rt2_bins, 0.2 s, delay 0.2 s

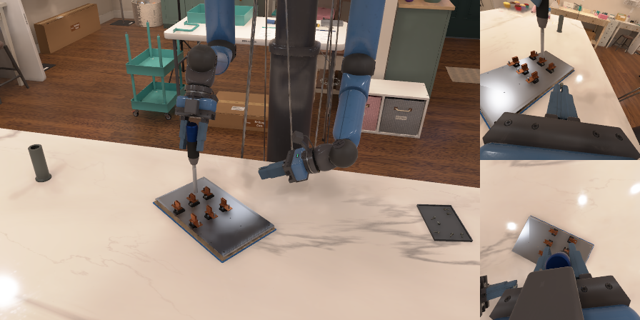R 463 -183 206, 51 0 -86, 0 -100 0, 35. L 380 -5 98, 0 -91 -41, -100 0 0, 3. Camera 1369 166 747, -83 -20 -52, -24 97 0

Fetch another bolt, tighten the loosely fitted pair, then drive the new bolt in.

0 128 128 125 128 128 128 254 128 128 128 128 128 128 240
